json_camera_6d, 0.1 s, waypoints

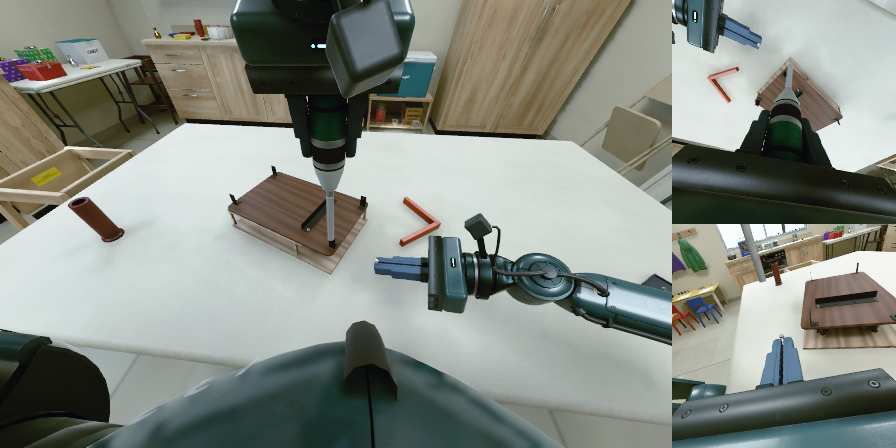R 79 72 384, -93 -2 36, 28 -68 68, 2. L -8 -89 248, 0 42 91, -100 0 0, 37. Base. Head 6 45. Camera 437, 0 -71 -71
{"right": {"position": [0.079, 0.072, 0.384], "rotation": [-0.234, -0.732, -0.640, 0.280, -0.681, 0.676], "gripper": 0.002}, "left": {"position": [-0.008, -0.089, 0.248], "rotation": [0.003, 0.905, -0.425, -1.000, 0.003, -0.002], "gripper": 0.037}, "base": [0.000, 0.000, 0.000], "head": [0.104, 0.784]}

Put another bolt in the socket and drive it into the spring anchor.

{"right": {"position": [0.079, 0.072, 0.384], "rotation": [-0.233, -0.740, -0.631, 0.277, -0.672, 0.687], "gripper": 0.000}, "left": {"position": [0.038, -0.077, 0.251], "rotation": [0.001, 0.905, -0.425, -1.000, 0.001, 0.000], "gripper": 0.000}, "base": [-0.001, 0.001, 0.001], "head": [0.107, 0.787]}
